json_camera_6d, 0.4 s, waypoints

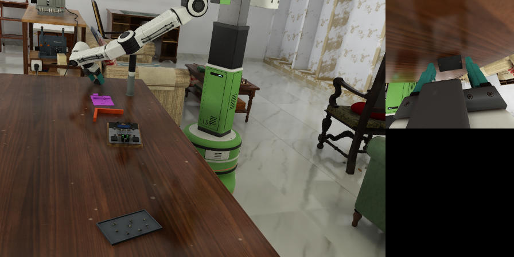R -556 -283 2195, 20 61 77, -84 -30 46, 68. Base. Camera 629, 13 -92 -36
{"arm": {"position": [-0.556, -0.283, 2.195], "rotation": [-0.506, 0.735, -0.451, -0.838, -0.298, 0.457], "gripper": 0.068}, "base": [0.000, 0.000, 0.000]}

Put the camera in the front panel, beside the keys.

{"arm": {"position": [-0.557, -0.281, 2.197], "rotation": [-0.509, 0.733, -0.451, -0.837, -0.298, 0.460], "gripper": 0.028}, "base": [0.000, 0.000, 0.000]}
